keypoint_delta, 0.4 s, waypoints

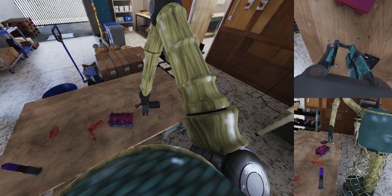R -16 743 516, 0 100 0, -11 0 99, 30. Base. Head -27 47. Camera 1612, 0 73 68, 100 0 0

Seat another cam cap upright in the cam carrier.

R444431484499500502502501493 B500500500
